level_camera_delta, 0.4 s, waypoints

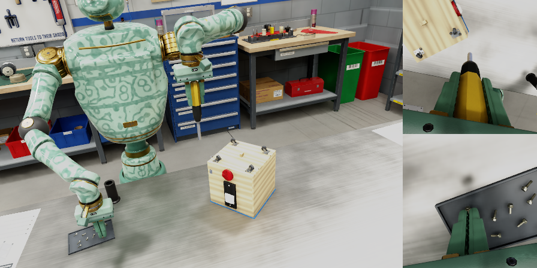R -401 714 712, 0 100 0, -97 0 -26, 2. L -48 331 871, -1 100 1, -96 -1 -26, 28. Base. Camera 730, -4 46 89, 100 9 0

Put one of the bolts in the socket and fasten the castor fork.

R508485504500495495498 L500504499500500500472 B500500500
